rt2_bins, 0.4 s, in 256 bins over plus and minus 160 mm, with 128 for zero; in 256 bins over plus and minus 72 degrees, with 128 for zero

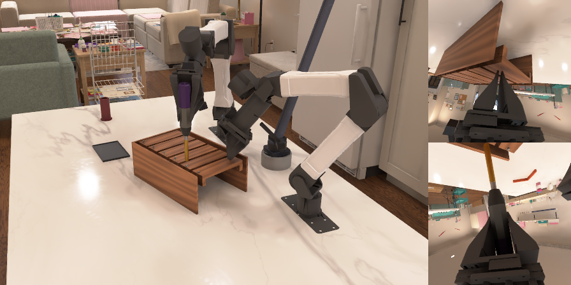R 351 122 1016, 45 73 -51, -85 52 0, 30. L 220 130 885, 56 -28 -78, 45 89 0, 5. Camera 699 1231 1443, -33 -86 -40, -93 36 0

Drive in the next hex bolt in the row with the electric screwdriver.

0 129 125 126 128 129 127 187 128 128 128 128 128 128 237
